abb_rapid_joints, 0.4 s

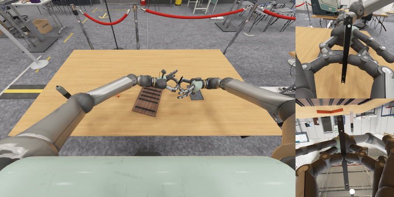R joints 64 57 -90 74 -16 69 -41, 573 -203 139, 0 99 -11, -100 0 1, 3, tips 0 -13 129, 23 78 145, 0 8 131, -23 78 145. L joints 57 15 -74 71 -24 32 137, 577 -203 154, -3 -100 -9, -100 3 0, 10, tips 0 15 129, 23 -100 132, 0 -13 131, -23 -102 129. Torso joints 679. Base. Head 0 55. Camera 128 -2 634, 57 0 -82, 0 -100 0
T_ROB_R: MoveAbsJ [64.2,56.6,-90.2,73.8,-16.0,69.5,-41.0], vmax, fine, tool0;
T_ROB_R: g_MoveTo 3.4;
T_ROB_R: Set_thumb [0.0,-12.7,129.0];
T_ROB_R: Set_index [23.0,77.6,144.8];
T_ROB_R: Set_middle [0.0,8.4,130.6];
T_ROB_R: Set_ring [-23.0,77.7,145.4];
T_ROB_L: MoveAbsJ [56.9,15.4,-74.4,70.7,-24.1,32.0,137.0], vmax, fine, tool0;
T_ROB_L: g_MoveTo 9.5;
T_ROB_L: Set_thumb [0.0,14.5,129.1];
T_ROB_L: Set_index [23.0,-100.0,131.5];
T_ROB_L: Set_middle [0.0,-12.7,130.6];
T_ROB_L: Set_ring [-23.0,-102.3,129.3];
Set_torso [678.6];
Set_base [0.0,0.0,0.0];
Set_head [-0.1,54.9];

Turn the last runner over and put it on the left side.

T_ROB_R: g_MoveTo 0.0;
T_ROB_R: Set_thumb [0.0,-7.7,126.0];
T_ROB_R: Set_index [23.0,78.1,144.9];
T_ROB_R: Set_middle [0.0,1.7,127.0];
T_ROB_R: Set_ring [-23.0,77.6,145.5];
T_ROB_L: g_MoveTo 2.6;
T_ROB_L: Set_thumb [0.0,14.6,129.1];
T_ROB_L: Set_index [23.0,-103.0,128.7];
T_ROB_L: Set_middle [0.0,-5.2,130.6];
T_ROB_L: Set_ring [-23.0,-102.2,129.4];
